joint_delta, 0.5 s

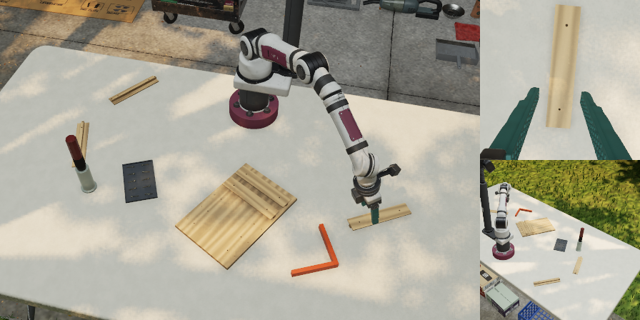R joints -42 62 58 -1 68 73, 365 415 55, -14 23 -96, 86 51 0, 54. Camera 1215 227 1241, -62 -14 -77, -23 97 1

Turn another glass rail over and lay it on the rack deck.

R396603306276631652500
